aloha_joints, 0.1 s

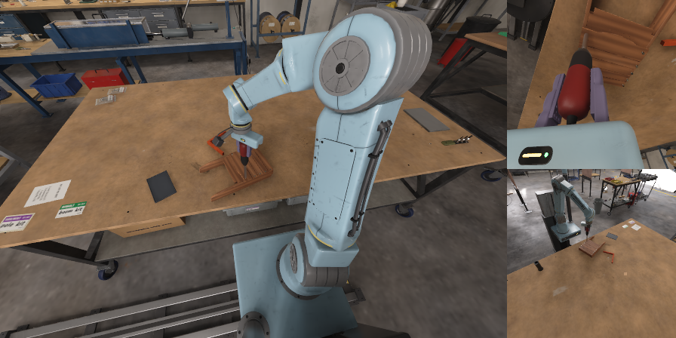R joints 12 17 34 114 -23 63 53, 447 131 228, -6 6 -100, 71 70 0, 30. Torso joints 455. Base. Camera 13 170 675, 60 -12 -79, -20 -98 0
[0.203, 0.295, 0.598, 1.988, -0.406, 1.103, 0.932, 0.42, 0.455, 0.000, 0.000, 0.000]

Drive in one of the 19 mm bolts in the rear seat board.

[0.203, 0.298, 0.598, 1.993, -0.403, 1.093, 0.935, 0.00, 0.455, 0.000, 0.000, 0.000]
